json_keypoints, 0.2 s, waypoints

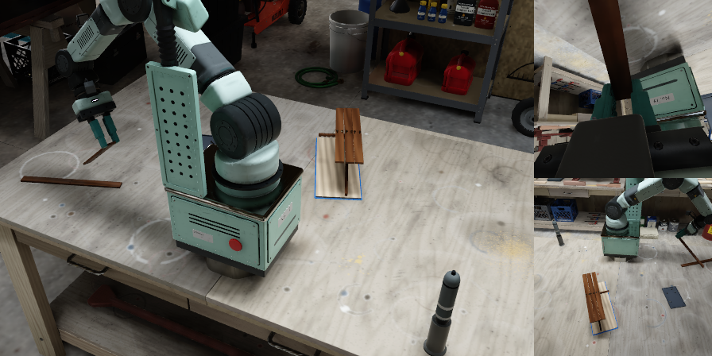R 18 393 218, -26 -56 -79, 91 -42 0, 23. Camera -927 -554 1003, 72 37 -58, 45 -89 -1
{"arm": {"points": [49.9, 460.1, 312.4, -1.1, 402.5, 217.8, 38.0, 384.2, 217.7]}}

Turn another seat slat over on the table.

{"arm": {"points": [105.7, 458.8, 327.9, 42.2, 399.3, 244.6, 57.6, 386.3, 244.6]}}
